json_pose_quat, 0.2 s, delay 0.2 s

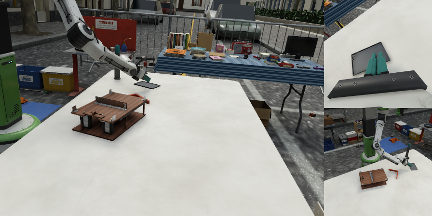R 780 208 821, 48 69 -54, 79 -61 -8, 6. Base. Camera 1059 -1394 1266, -10 93 -36, 99 13 7
{"arm": {"position": [0.780, 0.208, 0.821], "rotation": [0.243, -0.794, -0.370, -0.415], "gripper": 0.006}, "base": [0.000, 0.000, 0.000]}

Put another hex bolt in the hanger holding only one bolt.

{"arm": {"position": [0.763, 0.121, 0.839], "rotation": [0.227, -0.881, -0.255, -0.326], "gripper": 0.000}}
